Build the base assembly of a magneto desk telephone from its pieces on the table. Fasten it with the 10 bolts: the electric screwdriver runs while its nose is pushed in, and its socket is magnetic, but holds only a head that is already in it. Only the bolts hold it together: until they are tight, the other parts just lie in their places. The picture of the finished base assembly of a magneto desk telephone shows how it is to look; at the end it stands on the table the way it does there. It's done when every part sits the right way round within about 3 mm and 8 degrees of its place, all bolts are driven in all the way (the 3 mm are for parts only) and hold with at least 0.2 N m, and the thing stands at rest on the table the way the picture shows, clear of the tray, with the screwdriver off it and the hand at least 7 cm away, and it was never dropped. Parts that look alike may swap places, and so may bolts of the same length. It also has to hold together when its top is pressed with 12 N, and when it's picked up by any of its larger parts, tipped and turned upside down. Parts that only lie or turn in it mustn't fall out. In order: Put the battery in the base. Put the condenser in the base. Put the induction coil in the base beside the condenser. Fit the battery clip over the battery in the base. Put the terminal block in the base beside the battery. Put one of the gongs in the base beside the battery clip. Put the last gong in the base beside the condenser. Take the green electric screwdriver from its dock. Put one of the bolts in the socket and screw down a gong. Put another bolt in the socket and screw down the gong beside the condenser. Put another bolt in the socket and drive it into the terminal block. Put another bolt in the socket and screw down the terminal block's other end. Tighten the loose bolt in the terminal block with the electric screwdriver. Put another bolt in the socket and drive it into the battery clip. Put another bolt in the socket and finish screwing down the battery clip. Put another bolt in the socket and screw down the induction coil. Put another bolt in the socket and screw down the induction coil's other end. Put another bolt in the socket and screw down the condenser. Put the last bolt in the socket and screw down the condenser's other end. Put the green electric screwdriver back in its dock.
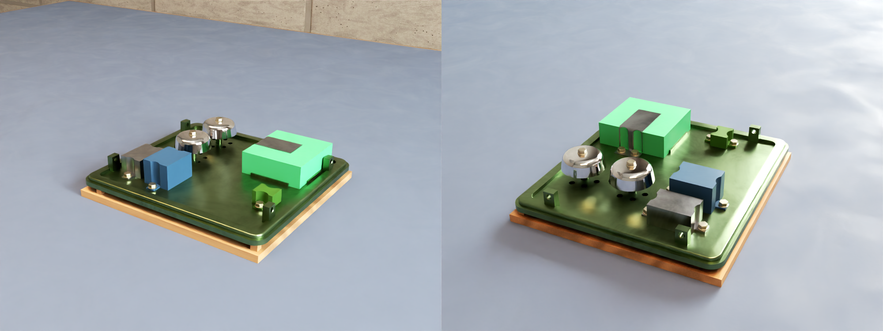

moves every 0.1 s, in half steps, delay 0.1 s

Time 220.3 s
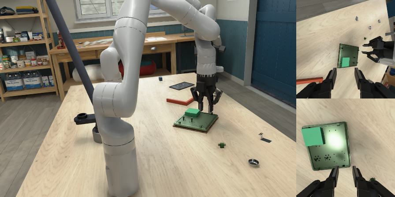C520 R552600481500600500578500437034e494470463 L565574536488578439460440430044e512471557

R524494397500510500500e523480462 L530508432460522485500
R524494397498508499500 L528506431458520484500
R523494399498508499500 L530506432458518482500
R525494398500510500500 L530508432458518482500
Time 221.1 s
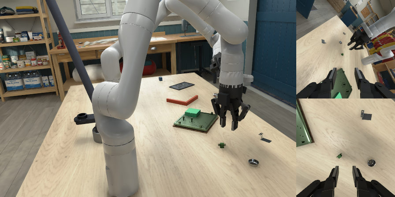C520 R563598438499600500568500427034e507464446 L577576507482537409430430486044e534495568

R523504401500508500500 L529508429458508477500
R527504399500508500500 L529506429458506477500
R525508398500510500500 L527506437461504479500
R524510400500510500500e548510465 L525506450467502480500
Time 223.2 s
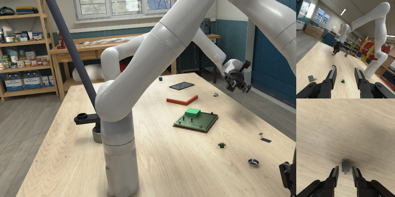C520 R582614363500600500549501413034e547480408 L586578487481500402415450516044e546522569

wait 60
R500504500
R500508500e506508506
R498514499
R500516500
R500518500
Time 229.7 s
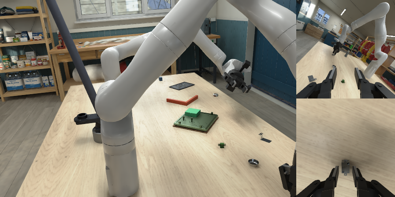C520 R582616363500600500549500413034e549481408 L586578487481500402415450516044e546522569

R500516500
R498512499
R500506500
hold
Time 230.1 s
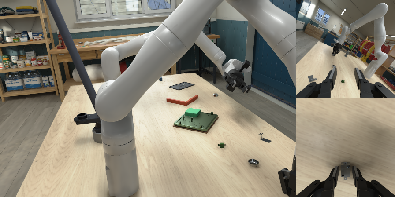C520 R582619363499600500549501413034e550483407 L586578487481500402415450516044e546522569

hold
R500500500500500500478
hold
hold
hold
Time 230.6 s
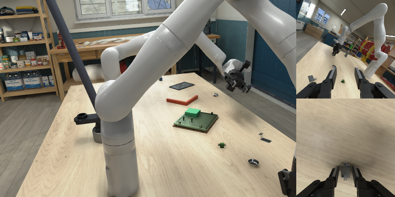C520 R582619363499600501549501413020e550483407 L586578487481500402415450516044e546522569

hold
hold
hold
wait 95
R500496500 L497500494
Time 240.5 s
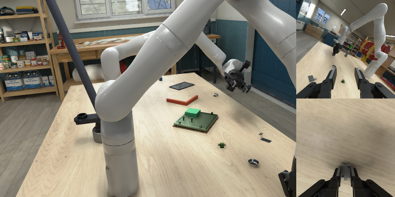C520 R582619363499600500549501413020e550483407 L586578487481500402415450516044e546522569

R500492500 L495500484
R500480504504504497500 L494498469
R499470511508506498500 L494500460
R500458521514512499500 L490500459500502500500
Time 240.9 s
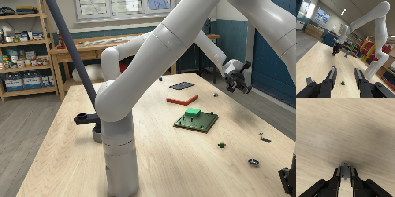C520 R582615364501600503547502411020e547480406 L585578482481500402415450516044e546521566

R500450534523518499500 L491502461
R500448550530522498500 L496500473e500502479
R498452563535524498500 L498500483
R498458576536526501500e481482481 L499500493
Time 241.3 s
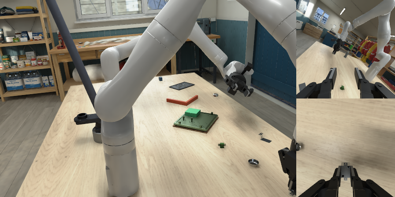C520 R582605374504597522533520408020e542474402 L583578475480500402415450517044e546522562

R496460580538528502500
R498464583539526503500
R499468581538524505500
R498472583539524507500e501502480
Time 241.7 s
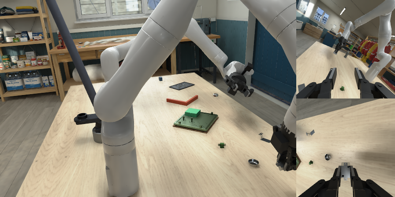C520 R581597391508589546515544411020e538471398 L583578475480500402415450517044e546521561

R498474580539524507500
R498474580541522508500
R499474586542522511500
R501476587541520513500e517516489 L500500500497500501500
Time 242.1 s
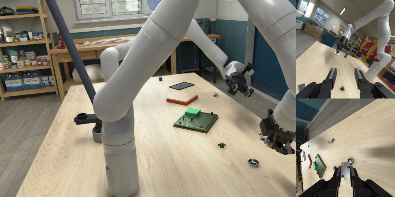C520 R581592407512575565499565424020e539472395 L583578475480500402415450517044e546521561

R499480586540518515500
R500480584540518515500 L500500500500500500500
R500480584540516515500 L500498500
R499480586542514516500
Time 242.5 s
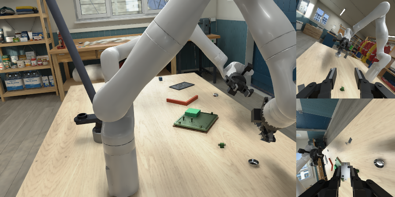C520 R581586427515553583481584450020e544477392 L583578475480500402415450517044e546521562

R498482588541514517500
R499484586541512517500e540544497
R500484584540510519500
R500484584541508520500
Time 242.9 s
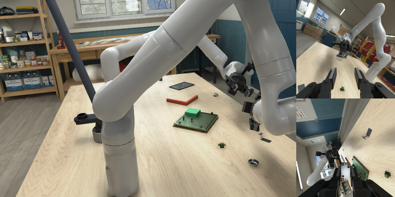C520 R582582445517529594466591478020e551485391 L583578475480500402415450517044e546522562

R498482583541506520500
R499486574536504517500
R500490564531504514500
R500496546523502512500
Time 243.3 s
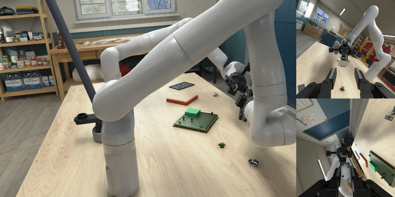C520 R582579459518508598455589501020e558494391 L583578475480500402415450517044e546522562

R498498529514502508500
R498500512507500504500
hold
R500502500500500500500
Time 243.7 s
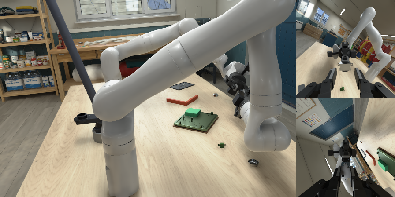C520 R582578465519500598450586510020e562500392 L583578475480500402415450517044e546522562

hold
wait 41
L501500498
L502500496
L499500493
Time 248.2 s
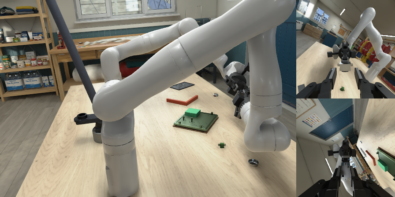C520 R582578465519500598451586509020e562500392 L584578475480500402415450517044e546522561

L498502487499498502500
L498502483
L496500482
L498500483
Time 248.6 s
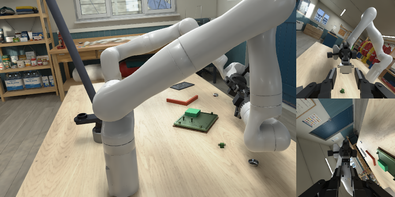C520 R582578465519500598451586509020e562500392 L583579472481499402415450517044e546522560

L499498486
L499498488
L499500493
hold
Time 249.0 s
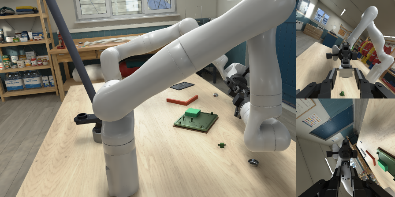C520 R582578465519500598451586509020e562500392 L583578469481499402415450517044e546522559

L500500500
L500500500500500500478
hold
L500500500
hold
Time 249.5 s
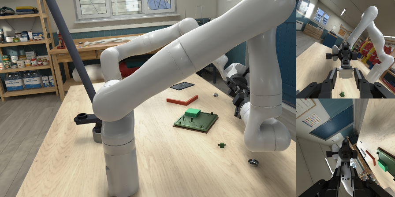C520 R582578464519500598451586509020e562500392 L583578469481499402415450517031e546522559

hold
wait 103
R500498500500500500514
R500498500500500500511
hold
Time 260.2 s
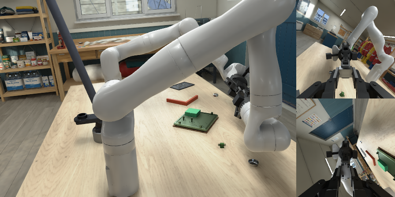C520 R582578465519500598451587509032e562500392 L583579469481499402415450517030e546522559

hold
hold
R499502497
R497502494
R497502485497500501500
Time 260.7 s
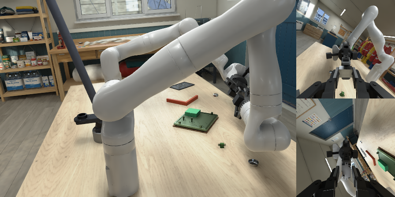C520 R582578464519500598451587509031e562500392 L583579469481499402415450517030e546522559

R496500478493500501500
R495498475486500501500 L496500503504500505500
R492500477479500505500e468446517 L491502504512498511500
R493502478472500505500 L486504506519498519500
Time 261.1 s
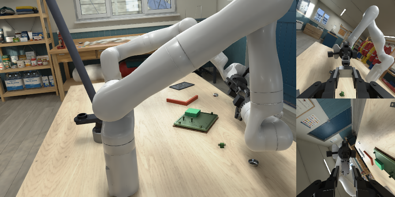C520 R581578460519505598450587505031e559496391 L582579469481500402416448516030e545521559

R492504482467498507500 L479508509527498526500
R492504482462498507500 L475512514535496532500
R491504484462500507500 L472512514537492536500e463424471
R492504482463500505500 L467514514539490537500
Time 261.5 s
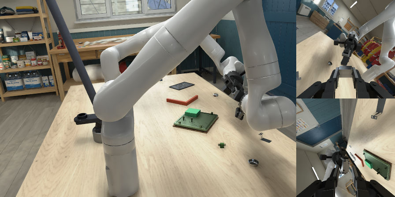C520 R579579456518531593446582483031e545478399 L578581472482517403429429500030e539506555

R492508482464500508500 L468516517540488535500
R493508483464500508500 L470514518540488535500
R492508485462500507500 L469514515538486534500
R492508485463500505500 L470514513538482532500
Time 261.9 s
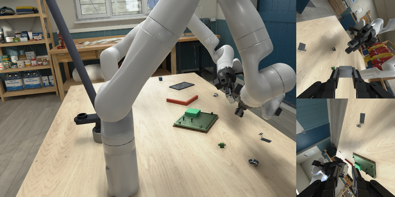C520 R577581452516552584442574466031e536469405 L572584475483537408448418476030e533496550

R491508484465500506500 L470514513538480530500
R491508484464498508500 L470514513538478530500e446452444
R490508485462498507500 L471516516538476530500e445462429
R491508486462500507500 L472518514537474529500e444468427
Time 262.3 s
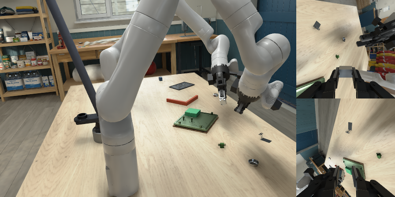C520 R575583449513572568439560448031e523461413 L566587478485557419474419448030e523485542

R491508486464500508500 L470518513536472526500e441476423
R491510486465500506500 L471520512535470523500e439484415
R491512486465500506500 L474518511536470522500e438492412
R491512488464498508500 L472520510537468520500e437502410
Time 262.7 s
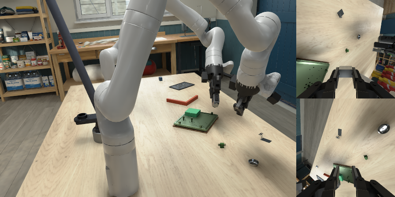C520 R574584445509587548436542435031e513458421 L559591481488573433502433426030e511480526

R489510487464498508500 L472520510535468519500e437510407
R488512489464500508500 L472522510534466516500e437520407
R489514487464500508500 L474524511534464516500e437530407
R491512491467498507500 L475524509532464513500e440532418
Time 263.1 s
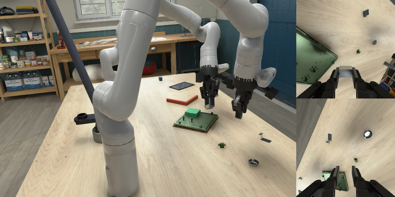C520 R572586442505597525435522428031e508458430 L554594484492587451530455416030e498481507

R493512492472498505500 L479526509531466510500
R494508494478500504500 L481526510529466509500
R496508495485500503500 L481528510528466506500
R499502497489500503500 L482524508528466503500
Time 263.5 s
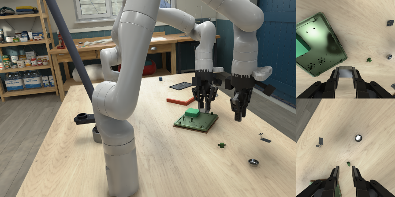C520 R570588441501600505434505425031e507461440 L549599486495595469555477420030e486486493

L486526506528468503500
L488528505526466503500e460548447
L491528504525468500500
L492528502521472500500
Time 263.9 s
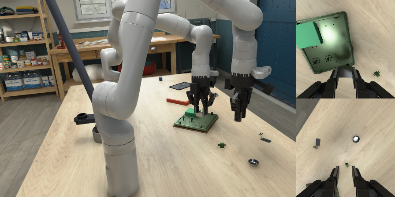C520 R570588440500600500434500425031e507462443 L546606488498599489577494436030e475496481

L497522501516478500500
L497518501510486499500
L498508499505494498500
hold
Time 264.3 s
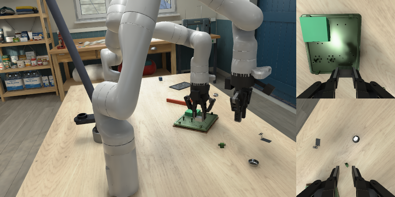C520 R570588440500600500434500425031e507462443 L545609488500600499585499447030e473501477

hold
hold
hold
L500500500
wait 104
L500502500
L502506501
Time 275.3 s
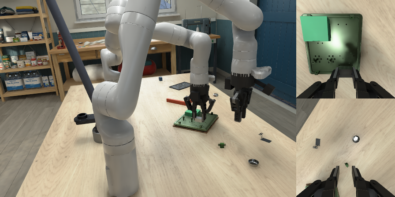C520 R570588440500600500434500425031e507462443 L545610488500600500585500447030e472502476

L502512501
L502516501
L500518500
L499516502
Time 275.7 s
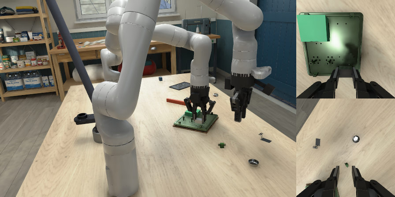C520 R570588440500600500434500425031e507462443 L545613488500600500585500447030e473504476

L500512500
L500510500
L500508500
hold
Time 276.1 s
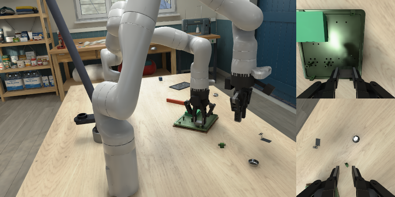C520 R570588440500600500434500425031e507462443 L545615488500600500585500447030e474504475

hold
hold
hold
hold
hold
hold
hold
hold
hold
hold
hold
hold
hold
hold
hold
hold
hold
hold
hold
hold
hold
hold
hold
hold
hold
hold
hold
hold
hold
hold
hold
hold
hold
hold
hold
hold
hold
hold
hold
hold
hold
hold
hold
hold
hold
hold
hold
hold
hold
hold
hold
hold
hold
hold
hold
hold
hold
hold
hold
hold
hold
hold
hold
hold
hold
hold
hold
hold
hold
hold
hold
hold
hold
hold
hold
hold
hold
hold
hold
hold
hold
hold
hold
hold
hold
hold
L500502500
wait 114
L500502500500500500515
L500502500500500500508
hold
hold
hold
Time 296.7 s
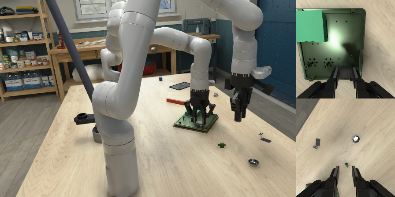C520 R570588440500600500434500425031e507462443 L545615488500600500585500447030e474505475

hold
R498500499498500499513
R497500505500496500500 L498498499
R497496514504488500500 L498494499
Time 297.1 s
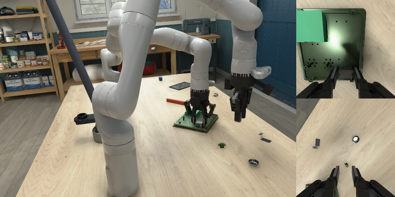C520 R570589440500600500434500424031e507462443 L545616488500600500585500447039e474505475

R497492528507478499500 L499486502500498500500
R490488544512466499500 L500476504500496500500e495490504
R486484560514454499500 L501466519499492502500
R485480569517446498500 L503458536499486502506
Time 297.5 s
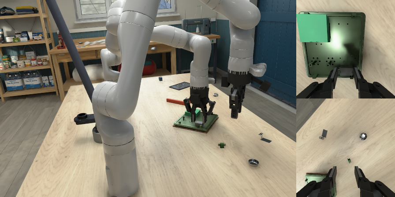C520 R568587447499600506451505413044e506461440 L545612489500600500586500449039e473503476

R485480578520442497500 L507458563500478500500e510472519
R484482580521442495500 L504462582500472500500
R485478583523442492500e498494483 L503470597500468500500
R485478578522442489500 L502476601500466500500
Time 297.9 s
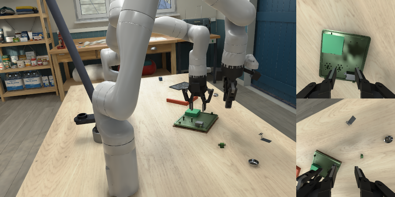C520 R565583464497598519491519402044e505458435 L546604504500600499593499464045e475497480

R485480578522444489500 L498482601500468500500e532486524
R486480577523446487500 L500484602500468500500
R486480577522446485500 L498490601502468501500
R483480577523446483500e517496468 L498490601502466501500
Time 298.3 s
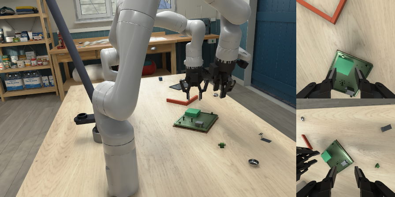C520 R562578483495594534538533414044e506457432 L546600528501600499600499491045e484492487

R483480577523448483500e528498456 L495492602500466500500
R485478574523450478500e533500452 L494494604500468500500
R485478574524450477500e536504454 L492496604502468501500
R483478575524450477500e542508455 L492496604502468501500
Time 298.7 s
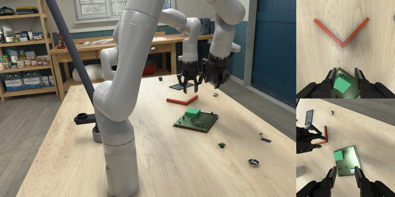C520 R558573499493588546572536441044e512457423 L545598550500600499599500515045e495490496

R483478575525450475500e546514461 L490494603500468500500
R482478579524452472500 L488496603500468500500
R484478580524454472500 L486498602502466501500e559506555
R484480580525454470500 L485496603502466501500
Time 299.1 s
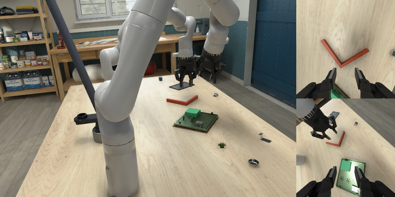C520 R555569513492582556592528473044e518459418 L543598569501600499594500535045e504489504

R487480575526456469500 L484496605500468500500e560506566
R486482568522462471500 L483496607500468500500
R489484558519468474500 L480498609502466501500
R493488542515476481500 L478498609502466501500e553510583
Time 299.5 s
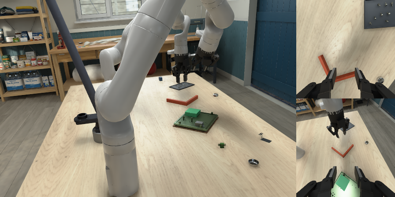C520 R552565529490574566599509506044e525463418 L539597591500600499582500557045e517491518

R498494524510486490500 L474502607500466500500
R500498509506494494500 L475502605500466500500e547516589
L475504605500466500500
L475506605500466500500
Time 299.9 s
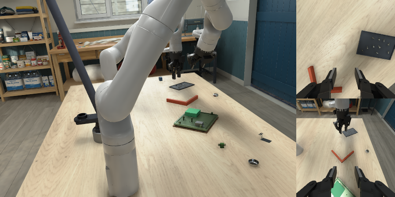C520 R551564533489571570599499516044e529466418 L534597614500600500565500576045e528493537

L472510607502466501500e535524600
R500500500 L470508606503466499500
L467508607501466498500e522528603
L467506607501466498500
